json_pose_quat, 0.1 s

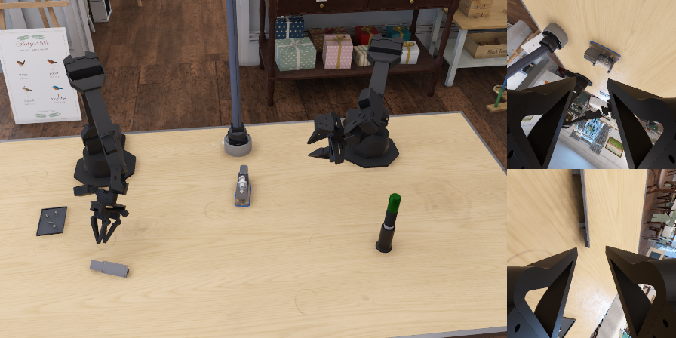R 463 -424 72, 63 -30 -71, 67 -24 70, 34. L 305 195 221, -38 -67 -64, 89 -9 -44, 38. Camera 1480 -94 1152, -76 8 -64, 10 99 0
{"right": {"position": [0.463, -0.424, 0.072], "rotation": [0.329, 0.765, 0.520, 0.191], "gripper": 0.034}, "left": {"position": [0.305, 0.195, 0.221], "rotation": [0.093, 0.610, 0.668, -0.416], "gripper": 0.038}}

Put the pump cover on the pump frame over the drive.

{"right": {"position": [0.467, -0.427, 0.063], "rotation": [0.329, 0.765, 0.519, 0.192], "gripper": 0.021}, "left": {"position": [0.306, 0.195, 0.221], "rotation": [0.093, 0.609, 0.669, -0.416]}}
